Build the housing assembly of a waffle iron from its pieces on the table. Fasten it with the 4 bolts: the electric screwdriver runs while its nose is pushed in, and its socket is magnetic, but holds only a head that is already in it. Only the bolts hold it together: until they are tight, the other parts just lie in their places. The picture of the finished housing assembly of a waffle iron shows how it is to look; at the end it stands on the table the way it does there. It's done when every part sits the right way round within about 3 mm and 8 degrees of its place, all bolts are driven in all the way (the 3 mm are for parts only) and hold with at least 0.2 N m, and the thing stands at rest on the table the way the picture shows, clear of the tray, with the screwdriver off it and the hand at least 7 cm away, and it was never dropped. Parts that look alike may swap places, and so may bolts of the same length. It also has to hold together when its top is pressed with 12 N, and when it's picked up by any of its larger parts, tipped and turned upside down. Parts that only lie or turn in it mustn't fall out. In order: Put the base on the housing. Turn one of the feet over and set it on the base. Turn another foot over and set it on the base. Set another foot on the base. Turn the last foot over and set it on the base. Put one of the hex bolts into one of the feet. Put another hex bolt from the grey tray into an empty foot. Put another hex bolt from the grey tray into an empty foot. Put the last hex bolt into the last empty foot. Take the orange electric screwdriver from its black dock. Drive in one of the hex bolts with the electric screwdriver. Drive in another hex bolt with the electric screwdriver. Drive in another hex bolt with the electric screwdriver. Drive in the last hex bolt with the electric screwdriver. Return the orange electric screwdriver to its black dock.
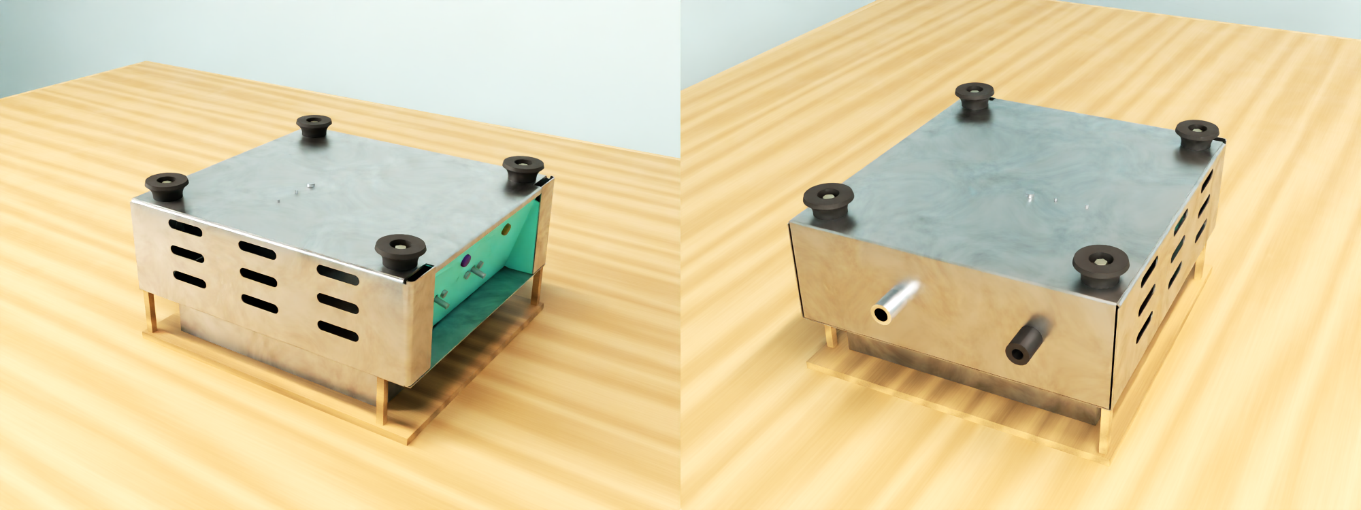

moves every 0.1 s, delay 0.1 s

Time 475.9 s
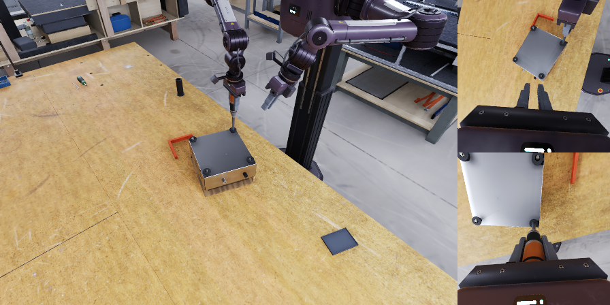C544 R505681506499600500453499589032e488585573 L532647457458591504564526572016e635576451

hold
hold
hold
R501506502
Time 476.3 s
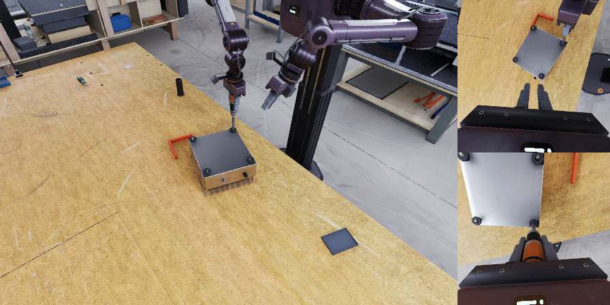C544 R505682506499600500453499589032e488585573 L532647457458591504564526572016e635576451

hold
R501506502
hold
hold
